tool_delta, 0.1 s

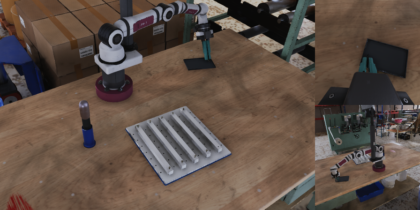R 294 951 1500, 19 87 -46, -93 0 -38, 6. Camera 968, 2 65 76, 100 -3 0

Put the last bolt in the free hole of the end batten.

R503500495500500500494
